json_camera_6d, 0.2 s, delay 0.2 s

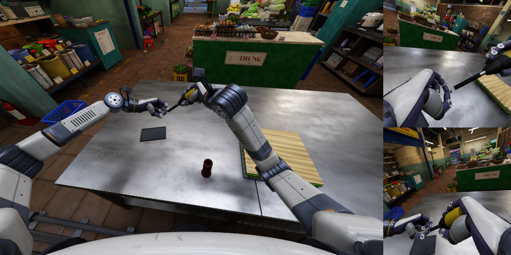R -27 -113 512, -71 24 66, 24 -81 54, 27, tips 15 24 124, 24 65 125, 6 67 126, -10 43 56, -22 42 51. L -120 -62 617, 77 59 24, -34 70 -63, 0, tips 18 -41 106, 20 -53 107, 6 -45 65, -10 -42 57, -22 -41 52. Base. Head 0 48. Camera 597, 0 -67 -74
{"right": {"position": [-0.027, -0.113, 0.512], "rotation": [-0.661, -0.542, -0.519, 0.235, -0.806, 0.543], "gripper": 0.027, "thumb": [0.015, 0.024, 0.124], "index": [0.024, 0.065, 0.125], "middle": [0.006, 0.067, 0.126], "ring": [-0.010, 0.043, 0.056], "little": [-0.022, 0.042, 0.051]}, "left": {"position": [-0.120, -0.062, 0.617], "rotation": [0.539, -0.404, -0.739, -0.342, 0.697, -0.631], "gripper": 0.000, "thumb": [0.018, -0.041, 0.106], "index": [0.020, -0.053, 0.107], "middle": [0.006, -0.045, 0.065], "ring": [-0.010, -0.042, 0.057], "little": [-0.022, -0.041, 0.052]}, "base": [0.000, 0.000, 0.000], "head": [0.001, 0.837]}

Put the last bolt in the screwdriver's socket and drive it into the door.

{"right": {"position": [-0.030, -0.112, 0.515], "rotation": [-0.662, -0.542, -0.518, 0.236, -0.806, 0.543], "gripper": 0.012, "thumb": [0.017, 0.053, 0.114], "index": [0.022, 0.052, 0.121], "middle": [0.006, 0.054, 0.121], "ring": [-0.010, 0.044, 0.056], "little": [-0.021, 0.041, 0.052]}, "left": {"position": [-0.120, -0.063, 0.616], "rotation": [0.539, -0.404, -0.739, -0.342, 0.697, -0.630], "gripper": 0.000, "thumb": [0.019, -0.044, 0.104], "index": [0.019, -0.050, 0.106], "middle": [0.006, -0.045, 0.065], "ring": [-0.010, -0.042, 0.057], "little": [-0.021, -0.041, 0.052]}, "base": [0.000, 0.000, 0.000], "head": [0.000, 0.837]}
